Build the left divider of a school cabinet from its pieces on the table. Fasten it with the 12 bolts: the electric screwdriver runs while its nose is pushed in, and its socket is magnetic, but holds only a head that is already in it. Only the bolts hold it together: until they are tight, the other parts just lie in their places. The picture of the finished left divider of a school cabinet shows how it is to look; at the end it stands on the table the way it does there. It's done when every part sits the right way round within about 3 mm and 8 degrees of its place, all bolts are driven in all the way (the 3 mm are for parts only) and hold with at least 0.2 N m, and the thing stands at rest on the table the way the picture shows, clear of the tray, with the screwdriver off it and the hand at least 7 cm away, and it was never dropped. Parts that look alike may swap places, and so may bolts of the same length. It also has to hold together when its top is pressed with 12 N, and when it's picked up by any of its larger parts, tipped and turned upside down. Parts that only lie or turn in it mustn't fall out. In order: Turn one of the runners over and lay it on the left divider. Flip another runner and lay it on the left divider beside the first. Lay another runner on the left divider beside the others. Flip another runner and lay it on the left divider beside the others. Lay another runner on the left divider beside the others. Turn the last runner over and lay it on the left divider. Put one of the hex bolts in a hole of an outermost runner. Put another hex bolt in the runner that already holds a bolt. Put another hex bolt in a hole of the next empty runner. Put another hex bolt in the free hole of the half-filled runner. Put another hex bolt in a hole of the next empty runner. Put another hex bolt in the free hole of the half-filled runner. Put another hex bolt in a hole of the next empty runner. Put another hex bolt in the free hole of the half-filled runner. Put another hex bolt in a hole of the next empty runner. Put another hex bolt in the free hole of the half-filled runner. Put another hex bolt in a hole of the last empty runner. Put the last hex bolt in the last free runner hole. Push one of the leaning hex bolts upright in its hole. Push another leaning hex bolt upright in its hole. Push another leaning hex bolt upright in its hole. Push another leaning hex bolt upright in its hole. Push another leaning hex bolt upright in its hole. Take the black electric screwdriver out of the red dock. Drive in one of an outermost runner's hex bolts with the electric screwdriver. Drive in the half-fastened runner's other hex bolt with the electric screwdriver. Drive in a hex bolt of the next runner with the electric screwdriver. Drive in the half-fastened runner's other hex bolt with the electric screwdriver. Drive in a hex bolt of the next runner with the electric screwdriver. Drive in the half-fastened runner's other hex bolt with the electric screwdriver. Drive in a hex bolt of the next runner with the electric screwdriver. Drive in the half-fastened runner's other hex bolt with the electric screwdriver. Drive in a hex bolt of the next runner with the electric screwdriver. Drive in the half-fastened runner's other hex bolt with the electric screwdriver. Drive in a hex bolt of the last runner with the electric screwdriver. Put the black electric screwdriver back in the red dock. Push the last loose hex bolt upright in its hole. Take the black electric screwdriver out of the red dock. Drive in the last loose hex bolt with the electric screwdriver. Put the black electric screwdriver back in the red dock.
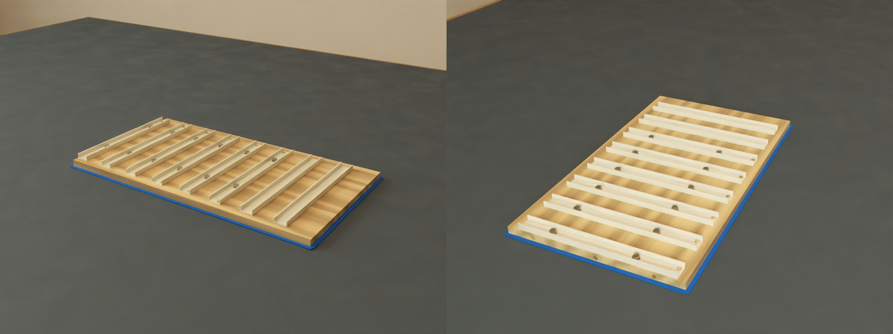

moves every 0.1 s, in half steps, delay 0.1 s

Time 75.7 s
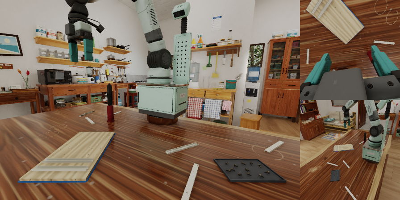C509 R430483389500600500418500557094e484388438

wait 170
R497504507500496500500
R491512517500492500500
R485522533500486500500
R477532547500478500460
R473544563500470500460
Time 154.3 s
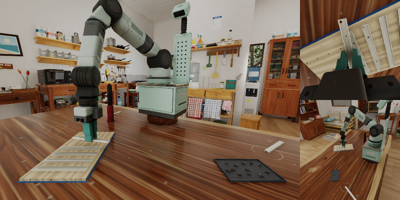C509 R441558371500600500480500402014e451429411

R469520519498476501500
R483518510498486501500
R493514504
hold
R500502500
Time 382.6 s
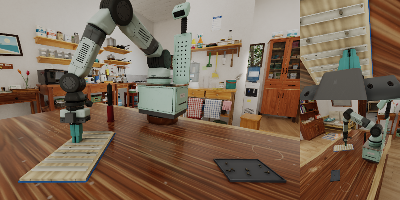C509 R425563378500600496400500501005e465434394

hold
hold
hold
hold
hold
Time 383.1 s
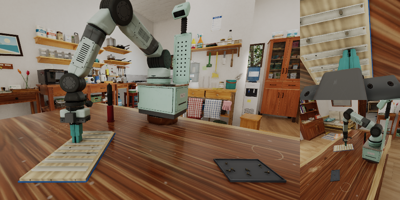C509 R425563378500600496400500501005e465434394

hold
hold
hold
hold
hold
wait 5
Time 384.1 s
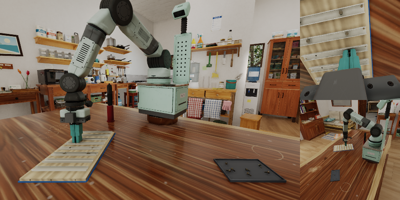C509 R425563378500600496400500501005e465434394

hold
hold
hold
hold
hold
hold
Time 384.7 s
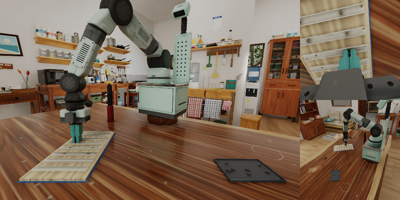C509 R425563378500600496400500501005e465434394

hold
hold
hold
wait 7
R500502500500500500523
hold
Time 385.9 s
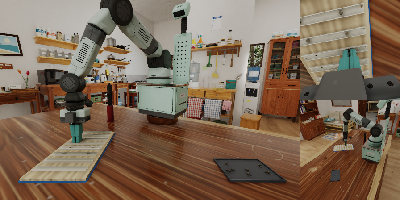C509 R425563378500600496400500501006e465434394

hold
hold
hold
Re487496510
hold
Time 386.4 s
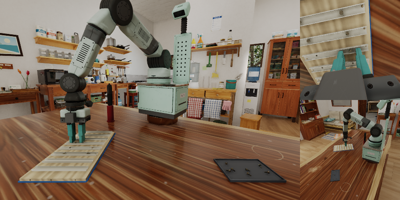C509 R426563378500600496400500500028e465434394

R498500501e485494514
R498492501
R503478501500498500500
R513460499500494500500
R527442502500488500500
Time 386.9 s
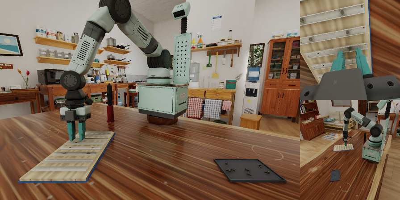C509 R426558378500600496400500499028e464429397

R541422506500482500500
R548410511502478499500
R549404512502478499500
R548398511503476501500
R549400508503474501500e574426537
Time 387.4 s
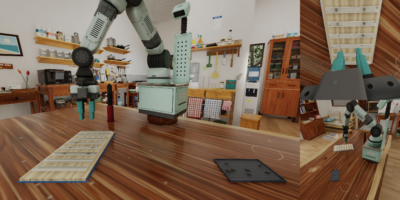C509 R439534380501600496402500479028e479408406

R554406508503472501500
R557408510504468500500
R566412512505464501500
R573422512505462501500
R582430509507458503500
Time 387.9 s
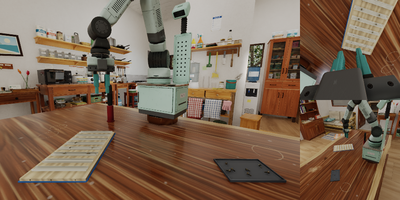C509 R455510383500600500413500450028e497392420

R591438504508454505500
R597446502509450507500
R594456502510452508500
R597462498511450510500
R596470493510450513500
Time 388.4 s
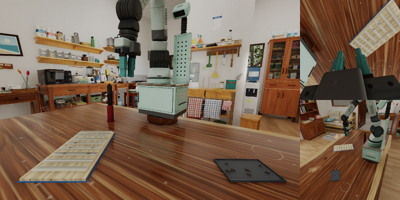C509 R481496384491599506444500417028e510383436

R599474490508450514500
R597480486507450515500
R595488483506450517500
R589496481505450520500
R586504481502452520500
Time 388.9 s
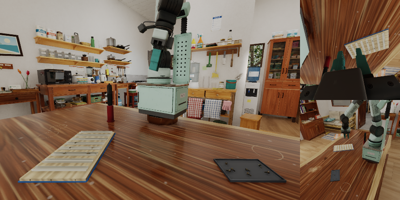C509 R506491380472596503489500401028e518382440

R585510479499452522500
R585516475497452523500e536512471
R585520470496454524500
R584526466494454525500
R582534465491454524500
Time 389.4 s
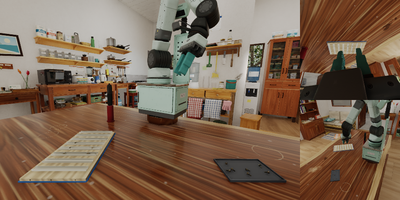C509 R530496373454587484533500406028e530386432

R582540462488454523500e561534454
R581544456486456523500
R580550454483456522500
R582556453481456523500
R578560455478458522500
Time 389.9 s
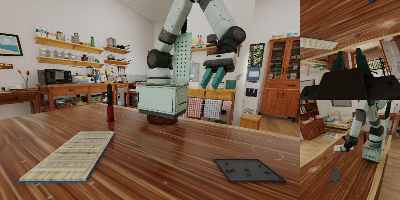C509 R552509361449572452569500427028e550399421

R570570458478460518500
R561580458479464515500
R555586460479468512500
R550590463481472511500
R548594467480474510500
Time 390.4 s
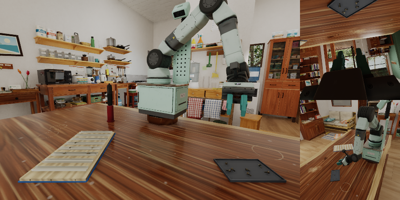C509 R568528352459555428587500451028e570417415

R544596469479474508500
R544594471481476507500
R538586475483478506500
R530574480486482504500
R520554483490488503500
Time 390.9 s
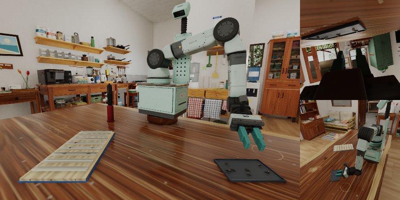C509 R580553344473539412596500471028e586448412

R511532487494494501500
R505516492
R501506497500498500500
hold
hold
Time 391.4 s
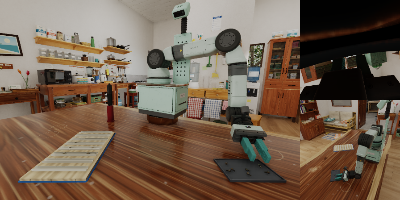C509 R583559342477536410597500475028e588459412

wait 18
R500500500500500500483
hold
R502502499
R502504499
R502506499
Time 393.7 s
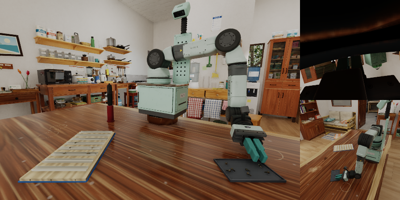C509 R583560342477536410597500475011e588459412

R502506499
R501506497500498500500
R499504498
R500504500
R500506500
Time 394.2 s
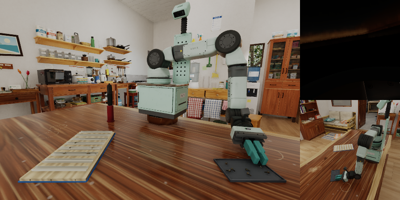C509 R583561342478536409597500476011e588460411

R500506500
hold
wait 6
R500500500500500500497
hold
hold
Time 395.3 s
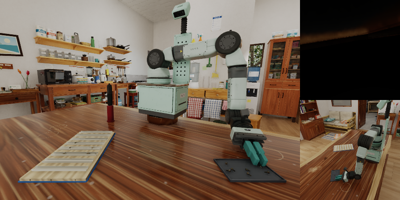C509 R583562342478536409597500476011e589461411

R500500500500500500497
hold
hold
R500500500500500500505
hold
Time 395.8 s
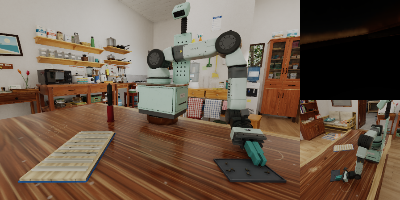C509 R583562342478536409597500476006e589461411

hold
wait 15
R498496501
R496488500500502500500
R485482502504508500500
R474478507510516497500
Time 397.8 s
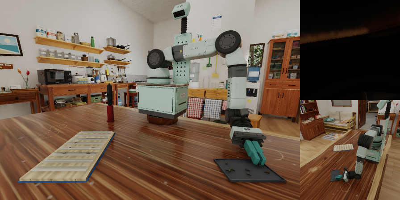C509 R582561342477536410597500475006e588459411

R456476512516524492500
R441476514523532491500
R430478519524538490500
R425480526527542486500
R425482526525544483500
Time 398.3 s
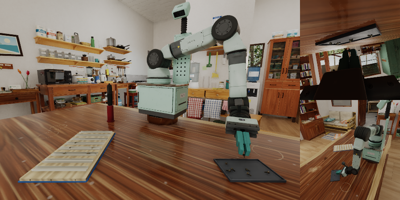C509 R567554346458554427586499450006e577442404

R428486524522544482500
R426490524522544482500
R423494523521544480500
R426496524517544478500
R424494525514546477500
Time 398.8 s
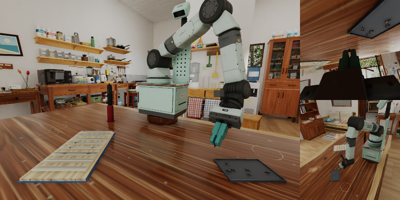C509 R547551353446574460559500420006e559430395

R422494526513546478500
R427494525510544478500
R425496526509546476500
R426498524507546477500
R427498523504546479500
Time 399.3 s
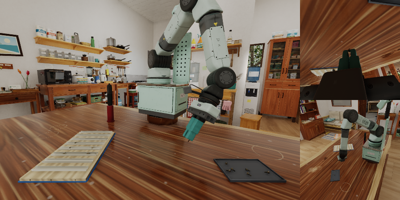C509 R529550359452587487524499403006e540423390

R428496520501546478500
R430498519499546479500
R427500518498548480500
R427500518498548480500
R428498515496548481500
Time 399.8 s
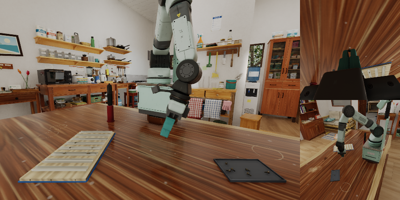C509 R507550365471595507476500403006e511417389

R427500514492548484500
R425504515491548485500
R421506517492550486500
R421508517491550489500
R420506518490550492500
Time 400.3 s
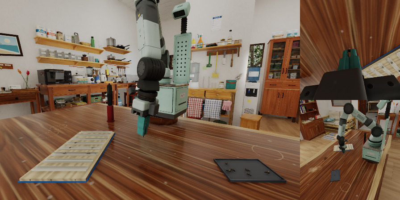C509 R489550369488599509439500420006e492416393

R420504518490548492500
R414506517490550492500
R414510517491550493500
R415514518491552496500
R419518516492550498500
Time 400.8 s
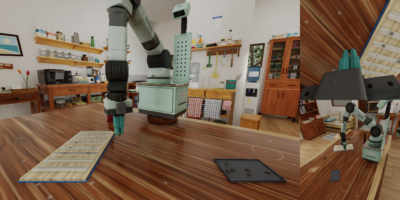C509 R467552373499600503410501457006e471418401

R426522517493546500500
R436524513496540500500
R452524510496530500500
R466520506497520499500
R480516502498510501500
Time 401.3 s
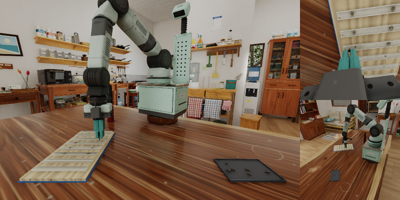C509 R447559377500600497400500497006e458424407

R492510502
R498508501
R501506502
R500504500
hold
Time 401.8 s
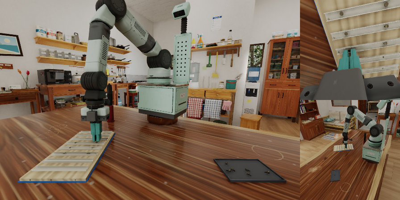C509 R445561377500600497400500500006e457426406

R500502500
hold
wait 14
R501498502
hold
R501500502
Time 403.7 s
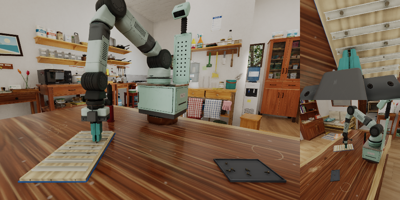C509 R446561378500600497400500500006e457426406

R500502500
hold
R500502500
hold
R502502499
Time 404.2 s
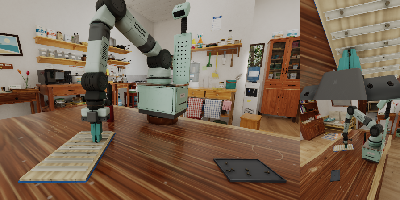C509 R446562378500600497400500500006e457426406

hold
R500500500
hold
hold
hold
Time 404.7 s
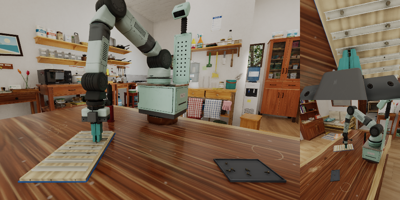C509 R446562378500600497400500500006e457426406

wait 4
R498496501
hold
R501498502
R503502501
R500502500
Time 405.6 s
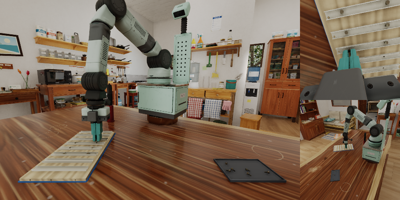C509 R446561378500600497400500500006e457426406

hold
R497502499
hold
R500502500
R502502499
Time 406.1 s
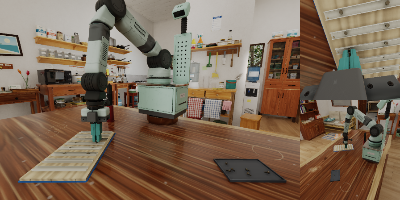C509 R445562378500600497400500500006e457427406

hold
hold
hold
hold
hold
